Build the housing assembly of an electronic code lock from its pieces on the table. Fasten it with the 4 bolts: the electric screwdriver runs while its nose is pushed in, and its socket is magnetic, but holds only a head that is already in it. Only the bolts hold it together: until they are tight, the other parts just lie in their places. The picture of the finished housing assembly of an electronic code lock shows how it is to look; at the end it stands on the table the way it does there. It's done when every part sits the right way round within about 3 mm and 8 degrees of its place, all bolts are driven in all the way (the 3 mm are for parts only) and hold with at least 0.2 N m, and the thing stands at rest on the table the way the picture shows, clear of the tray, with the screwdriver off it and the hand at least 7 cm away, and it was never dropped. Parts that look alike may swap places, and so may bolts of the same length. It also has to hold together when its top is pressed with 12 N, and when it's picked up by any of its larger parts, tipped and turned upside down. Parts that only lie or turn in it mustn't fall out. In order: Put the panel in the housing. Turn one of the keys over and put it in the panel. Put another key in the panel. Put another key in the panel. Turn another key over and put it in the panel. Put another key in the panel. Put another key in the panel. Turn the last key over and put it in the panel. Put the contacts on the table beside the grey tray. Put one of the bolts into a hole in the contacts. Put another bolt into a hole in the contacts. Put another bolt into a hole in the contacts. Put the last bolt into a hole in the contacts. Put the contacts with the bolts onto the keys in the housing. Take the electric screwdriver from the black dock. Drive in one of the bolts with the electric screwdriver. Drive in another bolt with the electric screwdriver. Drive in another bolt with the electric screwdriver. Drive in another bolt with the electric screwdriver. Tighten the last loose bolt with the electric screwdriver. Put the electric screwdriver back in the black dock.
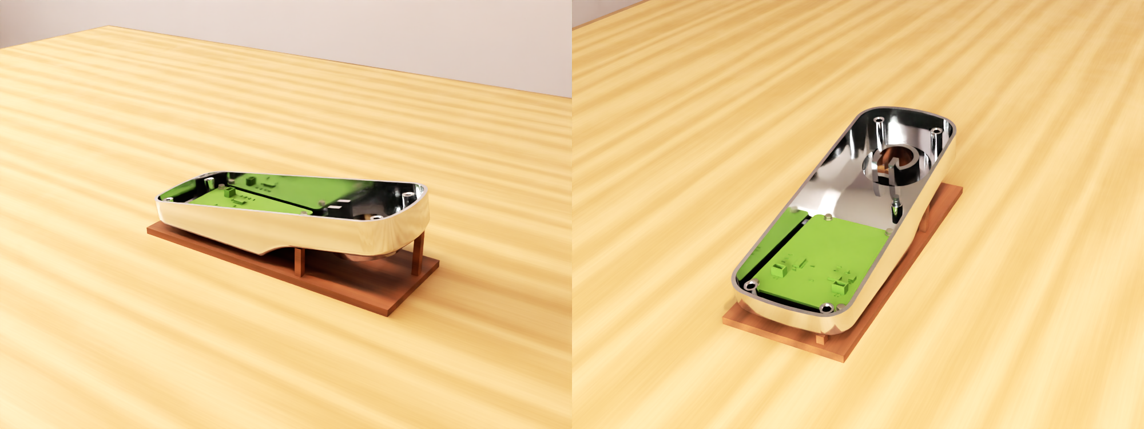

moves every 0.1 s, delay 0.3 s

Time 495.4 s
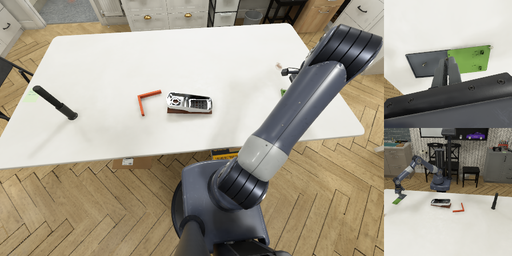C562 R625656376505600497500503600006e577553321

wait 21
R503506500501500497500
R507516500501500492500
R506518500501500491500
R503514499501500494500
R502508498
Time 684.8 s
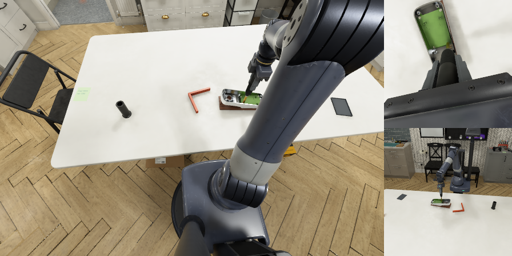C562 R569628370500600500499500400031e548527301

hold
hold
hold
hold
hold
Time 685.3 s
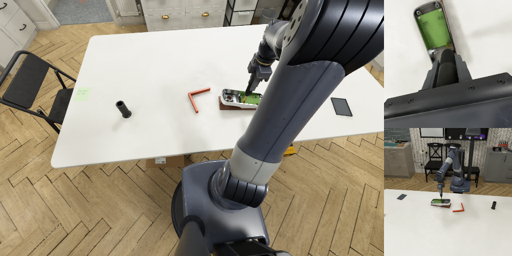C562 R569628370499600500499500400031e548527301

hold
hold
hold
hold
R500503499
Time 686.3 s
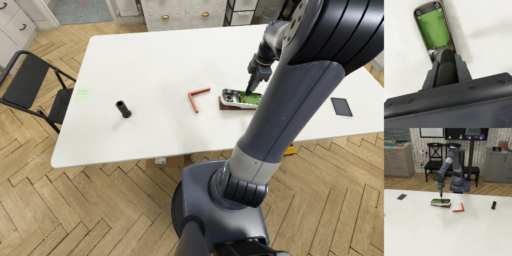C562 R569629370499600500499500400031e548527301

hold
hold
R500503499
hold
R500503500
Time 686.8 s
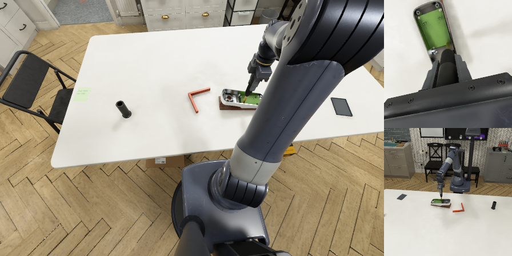C562 R569629370499600500499500400031e548527302

R500503500
hold
R500503499
hold
hold
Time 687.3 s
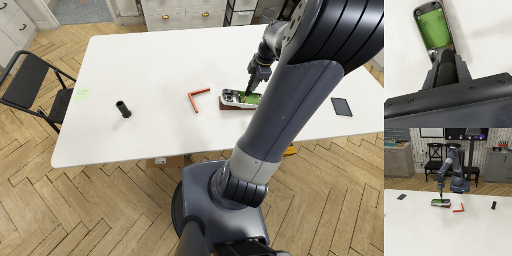C562 R569629371499600499499499400031e548527302

hold
R501503500
hold
hold
hold
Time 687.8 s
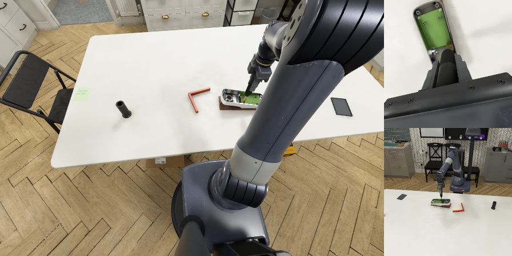C562 R569629370499600500499500400031e548527302

hold
hold
hold
hold
hold
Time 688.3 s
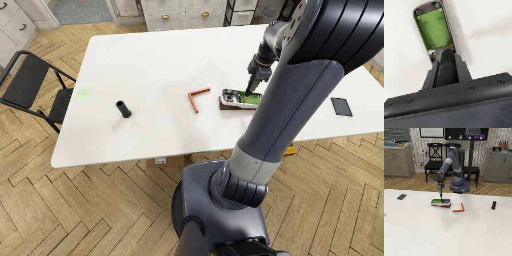C562 R569629371499600499500499400031e549528302

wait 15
R500500500
R500495499
R500490499
R501484500
R502482510
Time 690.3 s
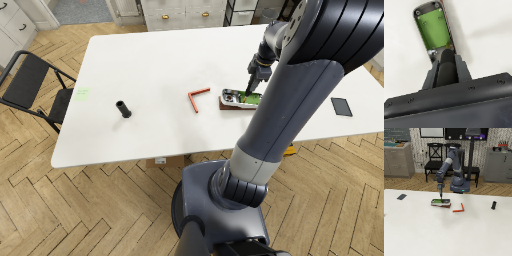C562 R569629371499600499499499400031e549528302

R503483524
R503488530
R502492526
R501495516
hold
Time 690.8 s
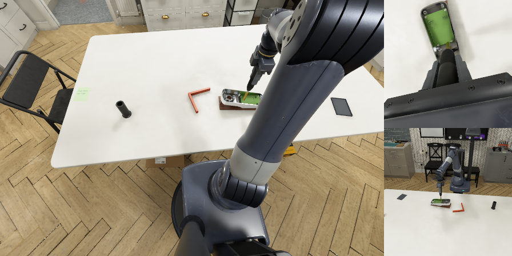C562 R570622376499600500499500400031e548528303

hold
hold
hold
hold
hold
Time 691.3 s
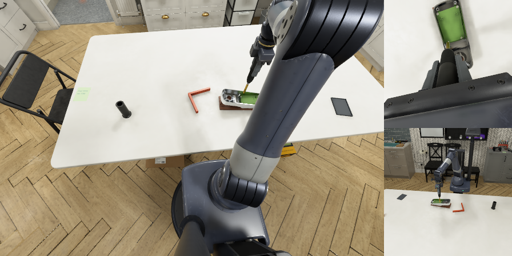C562 R570620383499600500499500400031e549531308

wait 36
R499504499
R496512499
R496515499
R498513499
R500508499
R500504499
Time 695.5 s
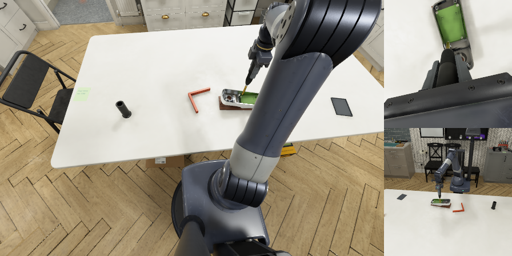C562 R569624383499600500499500400031e549531309

R500502499
R501501500
R501500500
hold
R500499499
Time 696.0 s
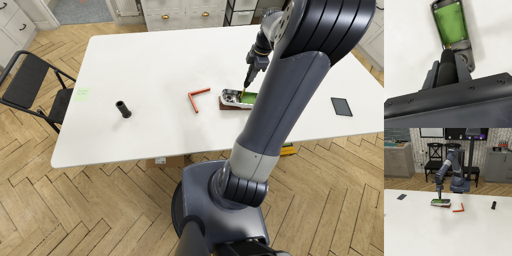C562 R569628383499600500499500400031e550532310

hold
hold
hold
hold
hold
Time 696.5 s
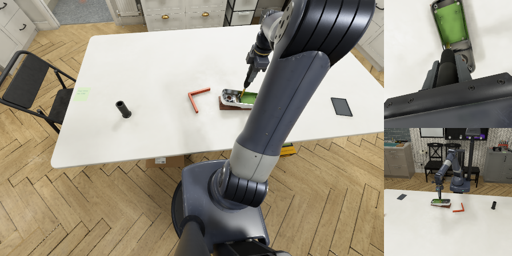C562 R569628383499600500499500400031e550532310

hold
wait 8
R500499499
R500500499
R500501499
R500501499
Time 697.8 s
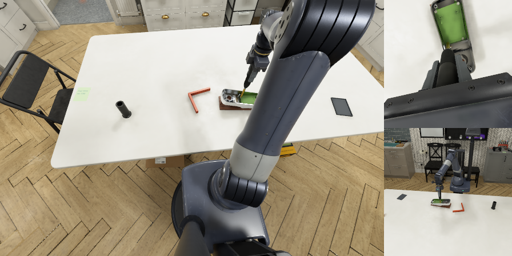C562 R569628383499600500499500400031e550532310

R500502499
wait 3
R500502499
hold
hold
R500502500
hold
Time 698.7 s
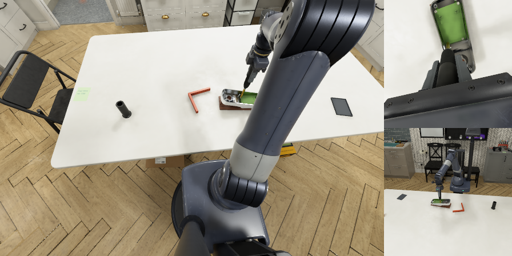C562 R569629383499600500499500400031e550532311

hold
hold
R501502499
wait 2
R500503499
hold
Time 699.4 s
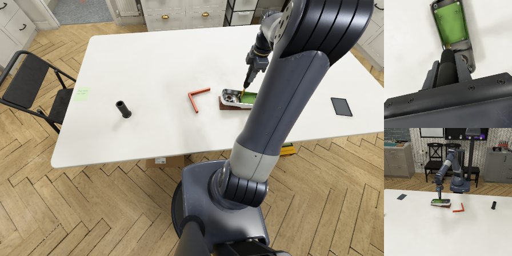C562 R569629383499600500499500400031e550532311

hold
R500503500
hold
hold
hold
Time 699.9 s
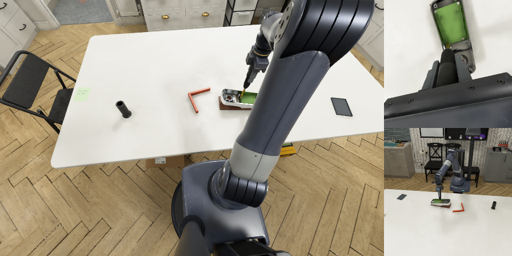C562 R569629383499600500499500400031e550532311

hold
hold
hold
R500503499
hold
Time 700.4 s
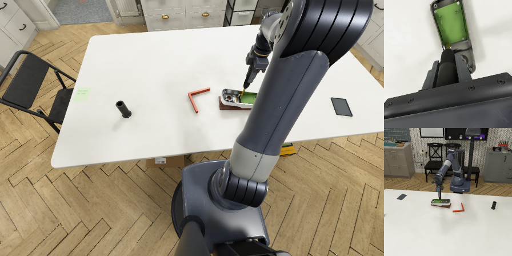C562 R569629383499600499499499400031e550532311

R500503499
hold
hold
hold
hold
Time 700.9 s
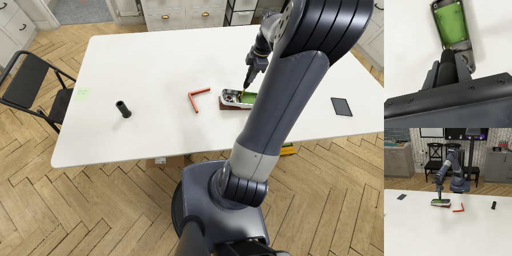C562 R569629383499600500500500400031e550532311

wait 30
R500500500
R500496500
R500491500
R500485500
R500475500
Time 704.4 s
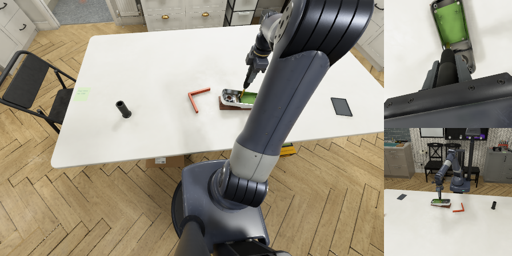C562 R569629383499600500499500400031e550532311

R501467500
R495463499
R486465497
R472473496500501499500
R458486494
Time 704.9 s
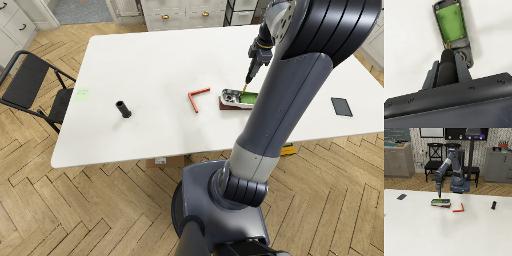C562 R569619383499600500499500400031e549530308

R451495492
R451496491
R450496490
R451497489
R450498490500501501500
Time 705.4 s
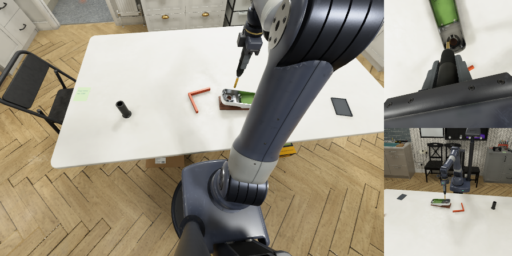C562 R552608381500600500498500400031e542527301

R449498490
R451498491501501500500
R450498491
R449498492
R448498492
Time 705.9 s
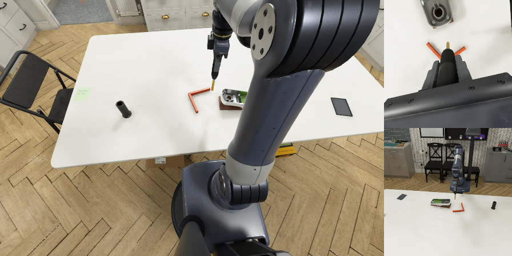C562 R524607376500600500498500400031e534525296

R450498492
R451497492
R451497492500501500500
R451497491
R451497492
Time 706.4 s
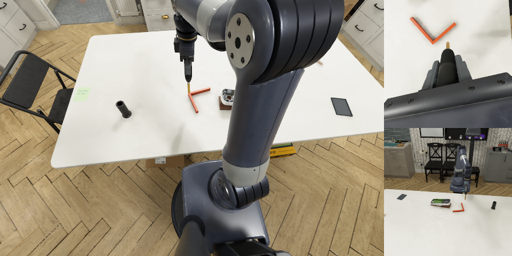C562 R496607371500600500497500400031e526525296

R451496493
R451495493500501501500
R452496492
R452496491
R452497491
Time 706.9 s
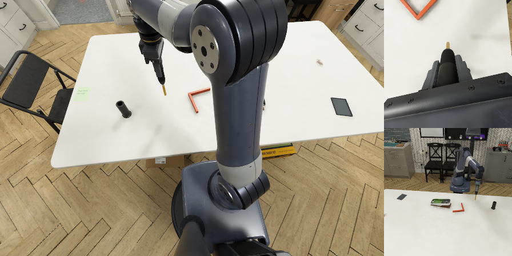C562 R468605367500600500496500400031e515529299

R451497491
R451497491501501500500
R452497491
R454497492
R462501493
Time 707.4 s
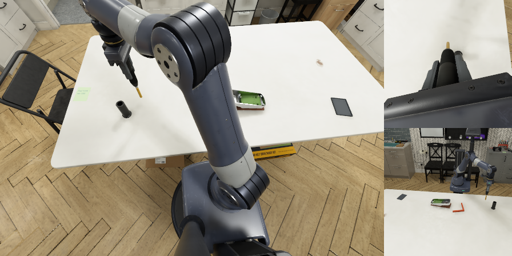C562 R441604362500600500495500400031e501537304

R475507495
R487506498
R495502499
hold
hold
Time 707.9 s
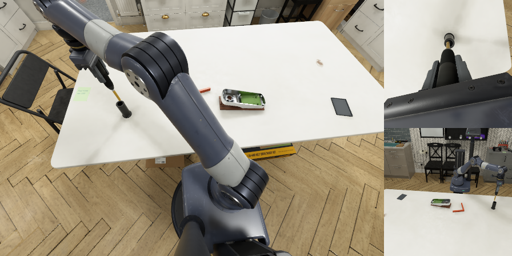C562 R419605359500600500494500400031e486549307

hold
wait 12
R501502499
R502511498
R502520498
R502526498
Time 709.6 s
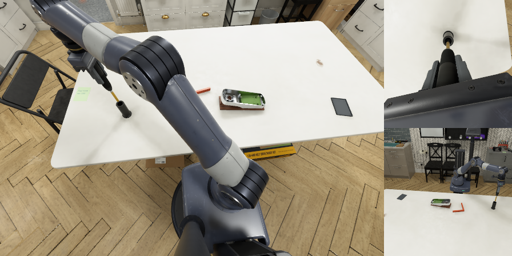C562 R417606359500600500494500400031e484550307

R502528498
R501528499
R501525499
R501520499
R501515499
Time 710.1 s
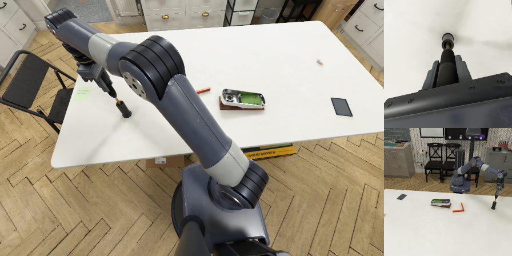C562 R417618358500600500494500400031e484550307

R501511500
R501508500
R501507499
R501506499
hold
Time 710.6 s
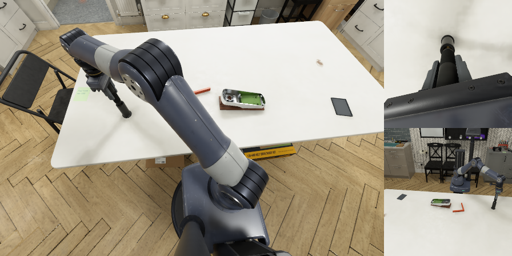C562 R417629358500600501494500400031e483552308

hold
hold
hold
hold
hold
hold
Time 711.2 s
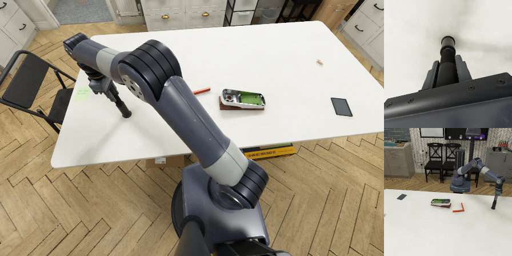C562 R417632358500600501494501400031e482552309

R501499499499500501526
hold
hold
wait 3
R501497499
R501488499
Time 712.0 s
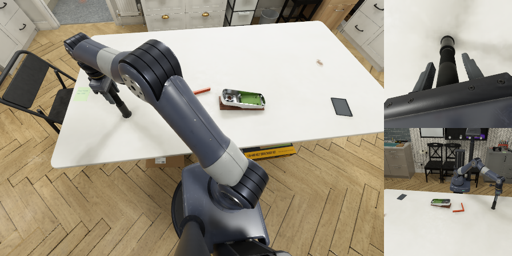C562 R417632358499600500494500400057e483552309

R502477500
R502467500
R502462499
R501460499
R500464499
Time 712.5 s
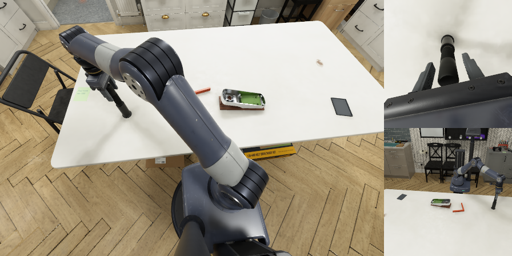C562 R418626358499600500494500400057e484551308

R500471499
R501480500
R501490500
hold
hold
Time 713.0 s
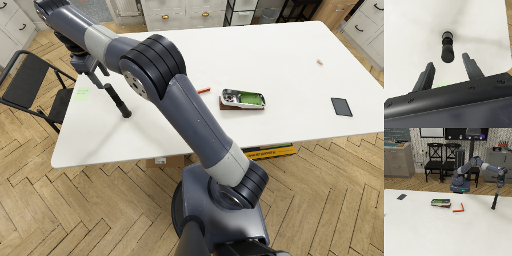C562 R417607358499600500494500400057e485549307

hold
hold
hold
hold
hold
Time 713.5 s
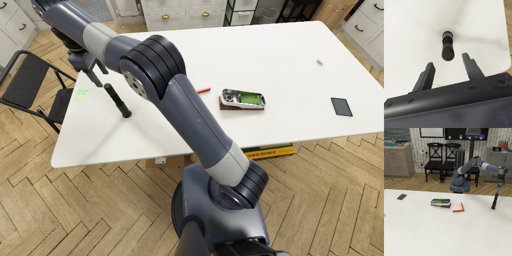C562 R417606358499600500494500400057e485549307

hold
hold
hold
hold
hold
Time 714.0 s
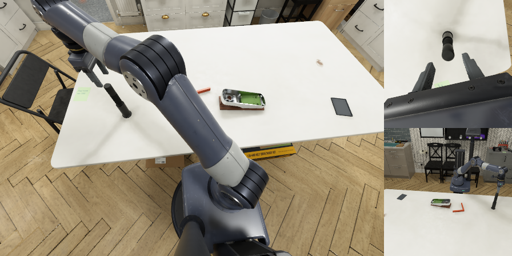C562 R417606358499600500494500400057e485549307

done
